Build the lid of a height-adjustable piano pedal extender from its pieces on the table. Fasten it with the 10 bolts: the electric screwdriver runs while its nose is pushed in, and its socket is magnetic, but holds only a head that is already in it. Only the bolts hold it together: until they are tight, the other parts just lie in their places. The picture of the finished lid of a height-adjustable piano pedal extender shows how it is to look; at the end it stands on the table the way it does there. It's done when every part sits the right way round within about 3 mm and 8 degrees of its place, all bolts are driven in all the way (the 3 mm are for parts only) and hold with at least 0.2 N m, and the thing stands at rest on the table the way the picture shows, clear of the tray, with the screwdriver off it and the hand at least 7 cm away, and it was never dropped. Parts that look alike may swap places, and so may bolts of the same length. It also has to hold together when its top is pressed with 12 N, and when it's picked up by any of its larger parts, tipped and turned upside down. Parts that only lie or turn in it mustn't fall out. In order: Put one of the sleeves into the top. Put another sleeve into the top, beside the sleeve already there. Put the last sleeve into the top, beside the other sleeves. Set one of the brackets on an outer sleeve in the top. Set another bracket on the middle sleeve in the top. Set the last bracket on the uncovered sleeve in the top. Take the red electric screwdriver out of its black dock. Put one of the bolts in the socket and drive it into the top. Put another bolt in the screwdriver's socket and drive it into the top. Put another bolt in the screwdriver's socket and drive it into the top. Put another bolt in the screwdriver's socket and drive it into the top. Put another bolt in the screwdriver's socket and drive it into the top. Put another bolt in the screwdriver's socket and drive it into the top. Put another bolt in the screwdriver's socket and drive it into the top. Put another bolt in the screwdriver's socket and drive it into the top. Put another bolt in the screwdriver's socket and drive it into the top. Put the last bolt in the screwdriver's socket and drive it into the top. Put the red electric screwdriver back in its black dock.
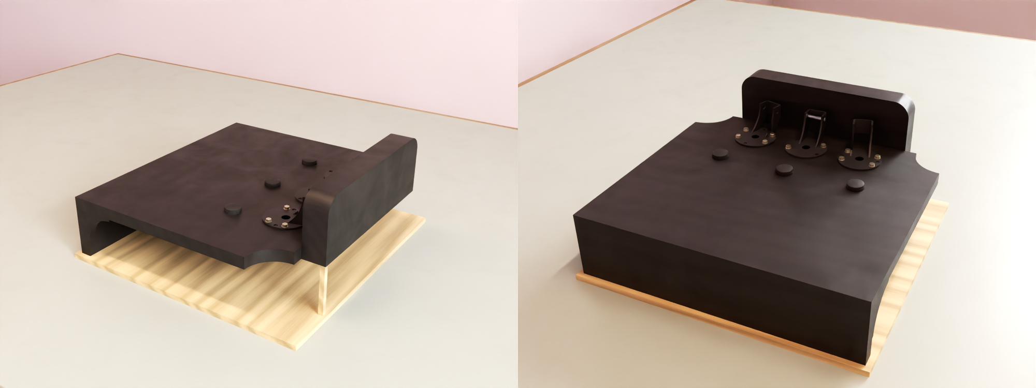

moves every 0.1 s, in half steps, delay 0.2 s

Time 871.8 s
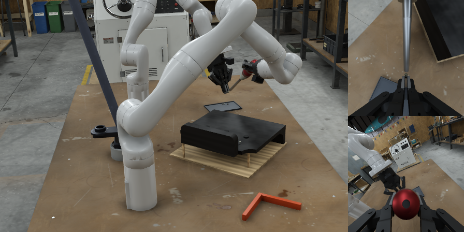C523 R573646709476528593589544509037e546568603 L552676736527590467421501438002e482552796

L502496497501498498500
L502496497501498498500
L502496497
L502498497
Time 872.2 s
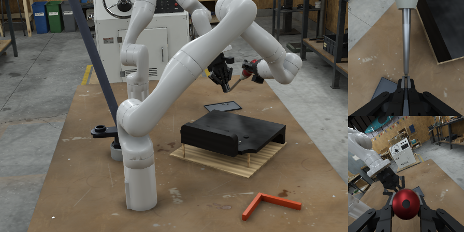C523 R573646709476528593589544509037e546569603 L553675735529590468422503437002e482550793

L502498497
L501496498
L500496500
L499498502503498499500
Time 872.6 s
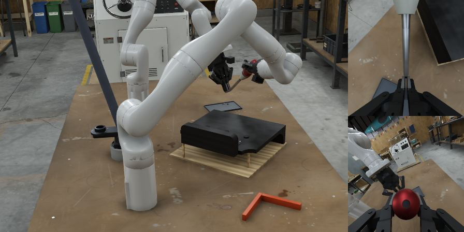C523 R573646709476528593589544509037e546568603 L553675734530590469422504437002e482549792

L498500499504496498500
L498500496503496495500
L499502497503494495500
L501502498
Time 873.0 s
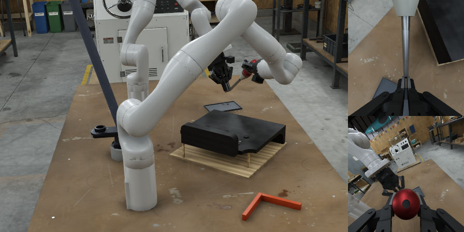C523 R573646709476528593589545510037e546569603 L553674734531590470423505436002e482547789

L503500502498502503500
L502498504495510509500
L502498504492514509500
L501498503493512508500
